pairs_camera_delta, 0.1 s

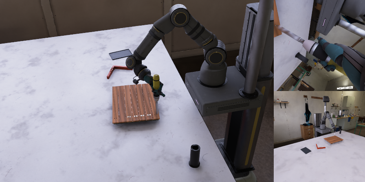R 92 30 1412, 1 87 -49, 100 0 1, 0, tips 57 80 66, 18 26 63, 4 23 52. Base. Camera 1802, -6 -80 -59

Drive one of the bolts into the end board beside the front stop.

position x=-2 y=+0 z=+1 rotation rx=+0.5 ry=+0.0 rz=+0.0 thumb thumb_x=-2 thumb_y=+0 thumb_z=+1 index index_x=+0 index_y=-1 index_z=-5 middle middle_x=+0 middle_y=+3 middle_z=-3 | base forward=+0 left=+0 turn_left=+0.0
